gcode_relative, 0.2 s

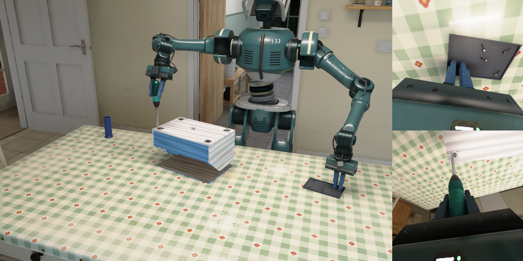R 527 -386 347, 44 -6 -89, 13 99 0, 34. L 484 399 21, 0 0 -100, -35 -94 0, 10. Base. Camera 1869 270 757, -88 -31 -36, -33 94 0

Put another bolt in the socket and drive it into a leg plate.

T1 G91 G1 X-0.1 Y-0.3 Z-2.1 A0.0 B0.0 C0.0 S1.0
T2 G91 G1 X-0.4 Y-0.1 Z-3.6
